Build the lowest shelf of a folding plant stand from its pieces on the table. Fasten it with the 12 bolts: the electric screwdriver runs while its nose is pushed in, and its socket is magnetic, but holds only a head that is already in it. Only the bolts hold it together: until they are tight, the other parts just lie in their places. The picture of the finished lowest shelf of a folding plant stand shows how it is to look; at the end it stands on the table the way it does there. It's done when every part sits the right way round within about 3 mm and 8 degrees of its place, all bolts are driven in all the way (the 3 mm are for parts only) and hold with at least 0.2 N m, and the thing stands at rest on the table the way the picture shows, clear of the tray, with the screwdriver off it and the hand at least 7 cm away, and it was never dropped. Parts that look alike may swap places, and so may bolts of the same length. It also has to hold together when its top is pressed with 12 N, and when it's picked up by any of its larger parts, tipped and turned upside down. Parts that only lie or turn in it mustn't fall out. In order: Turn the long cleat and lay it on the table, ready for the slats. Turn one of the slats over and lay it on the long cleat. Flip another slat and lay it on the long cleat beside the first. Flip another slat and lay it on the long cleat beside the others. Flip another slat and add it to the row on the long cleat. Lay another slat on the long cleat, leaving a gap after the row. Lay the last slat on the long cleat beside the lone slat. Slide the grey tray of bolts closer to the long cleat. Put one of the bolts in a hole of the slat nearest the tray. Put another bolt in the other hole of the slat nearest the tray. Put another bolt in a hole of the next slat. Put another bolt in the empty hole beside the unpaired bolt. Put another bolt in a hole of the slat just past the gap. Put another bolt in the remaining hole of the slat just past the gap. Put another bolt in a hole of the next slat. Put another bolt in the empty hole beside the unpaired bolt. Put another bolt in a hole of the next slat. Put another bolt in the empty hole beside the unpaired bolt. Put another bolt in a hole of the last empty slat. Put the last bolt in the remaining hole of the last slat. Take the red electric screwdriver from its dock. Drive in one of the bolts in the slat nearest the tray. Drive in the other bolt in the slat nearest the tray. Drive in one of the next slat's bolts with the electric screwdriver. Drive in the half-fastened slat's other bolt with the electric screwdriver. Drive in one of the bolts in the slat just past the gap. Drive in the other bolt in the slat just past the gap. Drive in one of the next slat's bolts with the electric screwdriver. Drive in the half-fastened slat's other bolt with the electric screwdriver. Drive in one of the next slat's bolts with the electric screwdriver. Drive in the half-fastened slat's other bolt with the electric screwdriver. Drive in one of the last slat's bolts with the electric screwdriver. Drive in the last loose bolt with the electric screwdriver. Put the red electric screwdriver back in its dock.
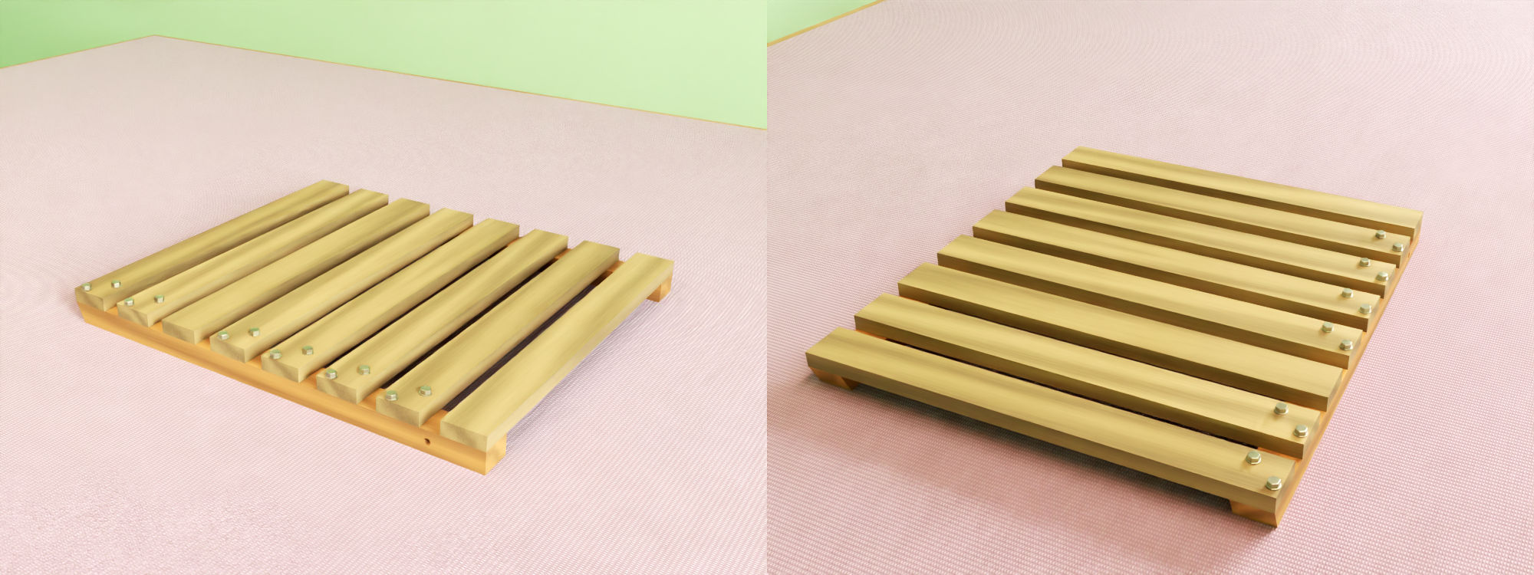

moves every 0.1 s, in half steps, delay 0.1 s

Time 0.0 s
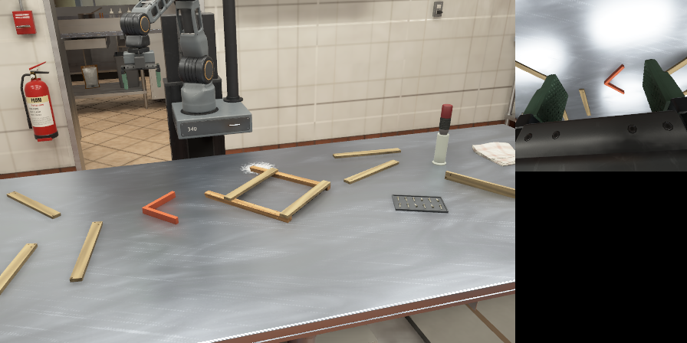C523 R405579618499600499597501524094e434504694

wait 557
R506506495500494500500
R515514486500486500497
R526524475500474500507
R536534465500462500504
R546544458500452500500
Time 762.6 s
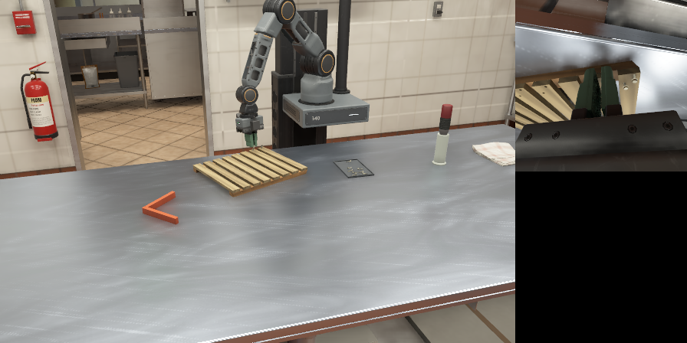C523 R493649662506599488582502557006e522526696

R503502500
hold
R500500497
hold
R502500499
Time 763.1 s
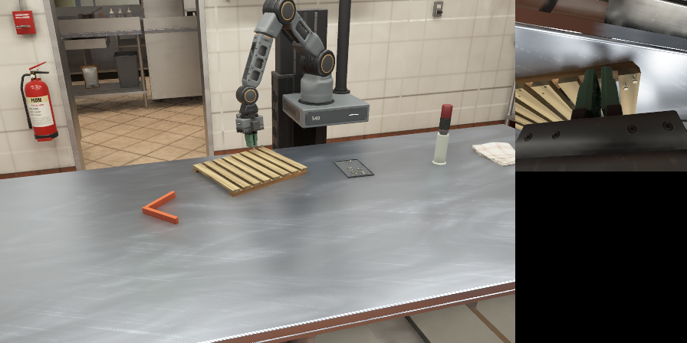C523 R493649662506599488582502557006e522526696

R502502499495500496500
R500502500488500491500
R498504501483500488500
R498504501483500488500
R500504503483500488500
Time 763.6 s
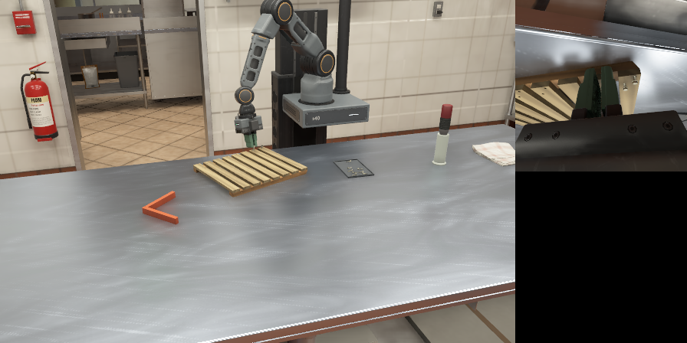C523 R493650662513597480582501557006e520527697

R500502503483500488500
R500502503488500491500
hold
hold
R500500500500500500500
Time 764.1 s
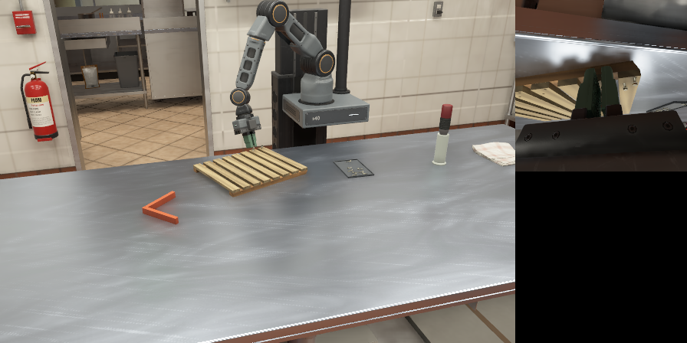C523 R493650662519593470582501557006e516529699

hold
hold
hold
hold
R500502503
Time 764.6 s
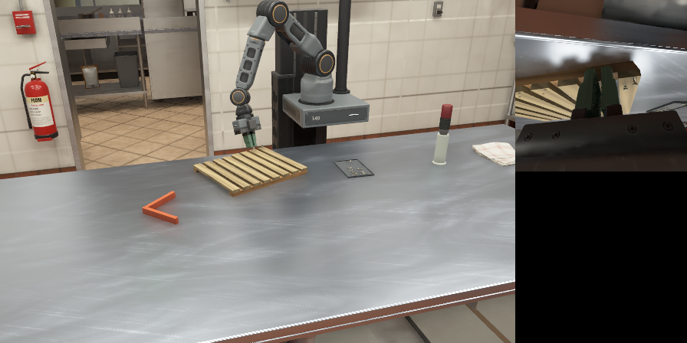C523 R493650662519593470582501557006e516529699

R500504503498500497500
R500504503
R500504503499500498500
R501504502
R501502502500500500514
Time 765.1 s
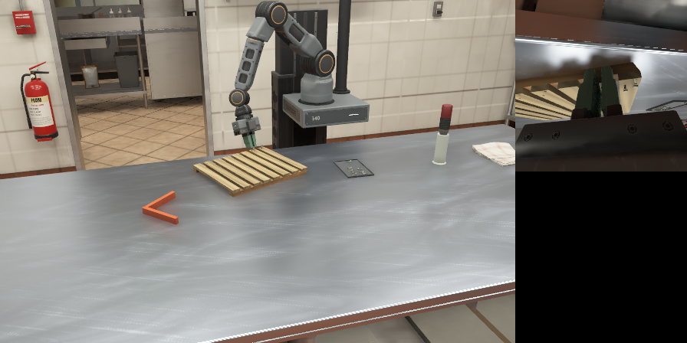C523 R492651662521593468582501557006e515530700

R501502502500500500507
hold
hold
hold
hold
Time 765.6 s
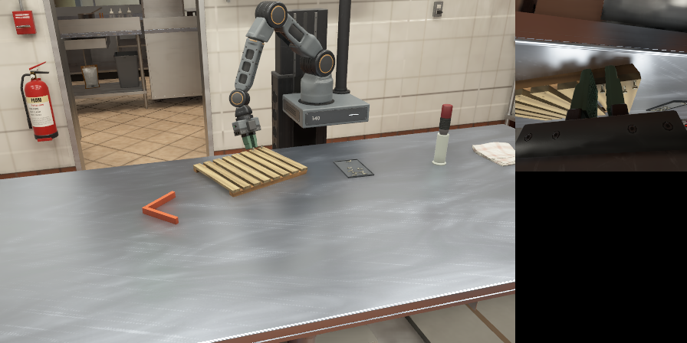C523 R493652662521592468582501557013e515530700

hold
hold
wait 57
R500492503
R499478506
R502464503501498502500
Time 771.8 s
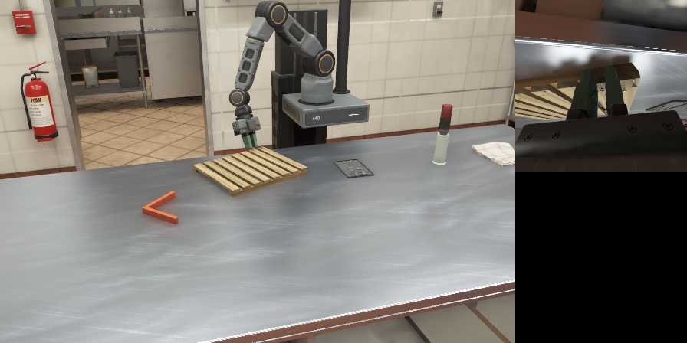C523 R492650663521593468582501557013e515529700

R514456495509492506500
R531460478517484512500
R553474454522478519500
R571488438525474523500
R580494436528474527500
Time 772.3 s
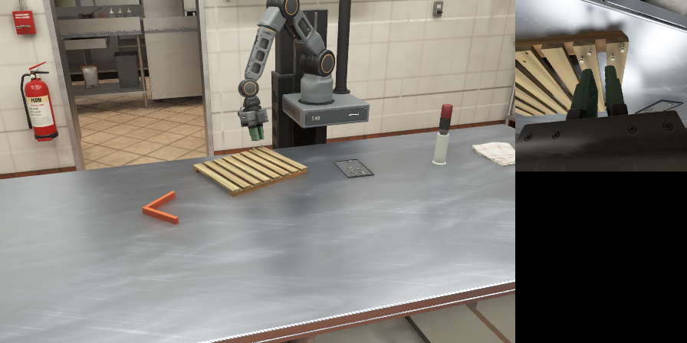C523 R501641656514597482574502567013e526522698

R583494441526474528500
R585496447523472527500
R586498451522472529503
R590500456522474531500
R594500461520474533500
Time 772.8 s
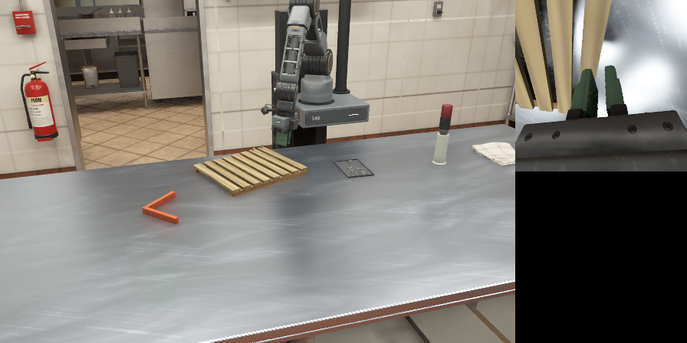C523 R524640641490599505554501584013e545521686

R593498464516474533500
R594498471514474532503
R594498478513474533495
R596500484511474534500
R601502491511472534500
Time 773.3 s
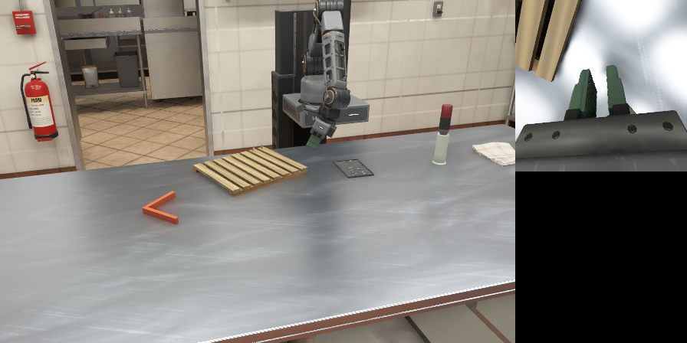C523 R550640633457590513531501595016e566526677

R604504494510472535506
R600506496507474535500
R597508501504474535500
R597512509504474535500
R594514511501476534500
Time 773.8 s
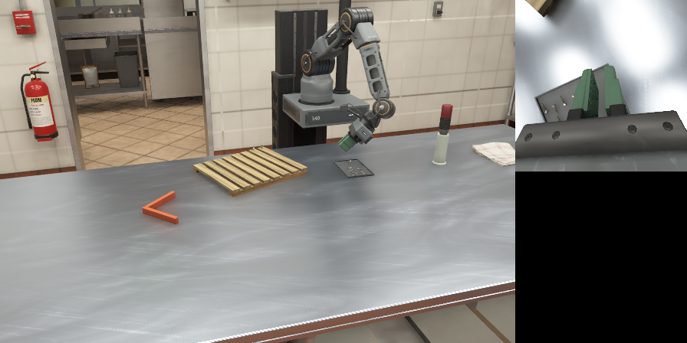C523 R577641633428570503505500600012e590536674

R586516510500478530500
R562522508499484521500
R531530504499492511500
R507526500
R499514498
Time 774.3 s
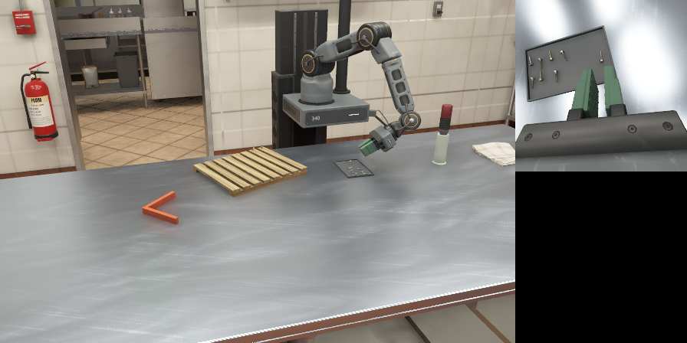C523 R594647635416553492491500600012e608549676

hold
R498500501
hold
hold
hold
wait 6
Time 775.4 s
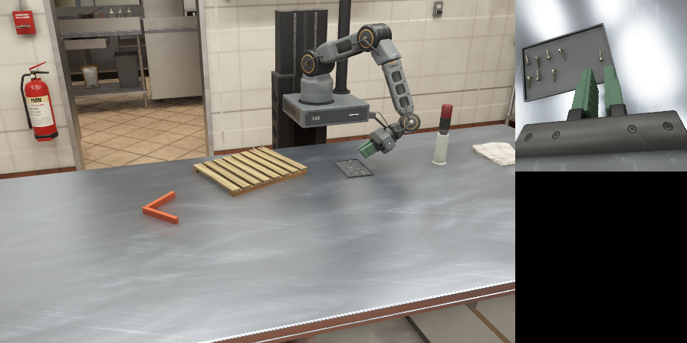C523 R593648635416554492491500600012e608550675

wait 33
R494500499
R482502499
R465502497500498500500
R452502497
R449502496
R458504497
